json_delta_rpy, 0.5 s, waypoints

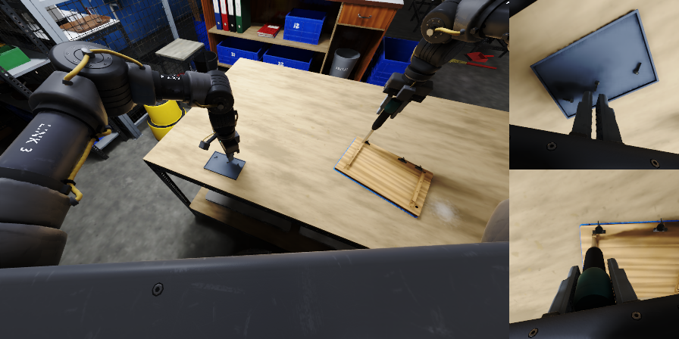R 602 -504 182, 1 0 -100, -54 -84 0, 36. L 540 76 37, 0 0 -100, 90 43 0, 7. Base. Camera 120 -3 583, 54 -3 -84, -5 -100 0

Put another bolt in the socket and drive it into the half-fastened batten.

{"right": {"position": {"x": -0.7, "y": 0.0, "z": -4.3}, "rotation": {"roll": -0.2, "pitch": 0.5, "yaw": 0.0}, "grip": 0.01}, "left": {"position": {"x": -0.7, "y": 2.0, "z": -14.9}, "rotation": {"roll": 0.0, "pitch": 0.5, "yaw": 1.0}, "grip": 0.15}}
